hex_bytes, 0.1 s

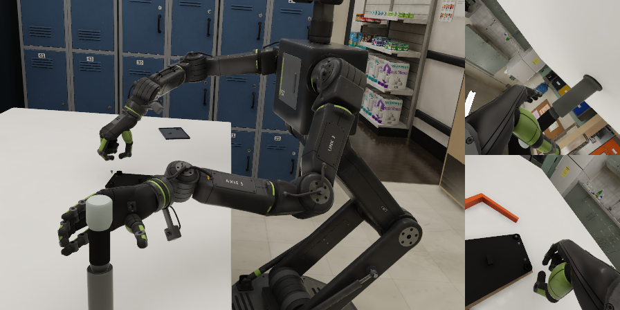R -304 452 1239, 1 100 0, -80 1 -60, 4, tips 18 33 104, 19 61 105, 6 43 72, -10 40 64, -21 39 58. L -176 372 636, 4 4 -100, 99 -11 3, 96, tips 15 13 123, 21 -105 124, 4 -106 125, -13 -107 122, -28 -105 102. Base. Camera 507, 2 31 95, 100 -7 0

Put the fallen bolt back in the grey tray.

7587FD8327F87F98BEFFF8008247EE8067E37F58008007E78008007E77FE8017F0800800800800800800000800800800800800800800800800800800800800800800800800800
